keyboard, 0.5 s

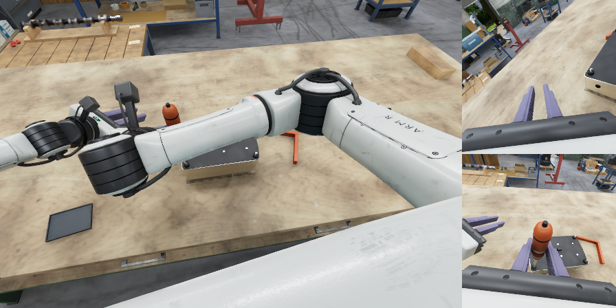R -128 374 337, 4 62 78, 100 0 -6, 32. L -288 452 469, 29 51 81, 81 32 -49, 22. Base. Head -16 55. Camera 1357, 0 82 58, 100 0 0

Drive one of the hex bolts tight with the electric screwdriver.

R> r4 x32
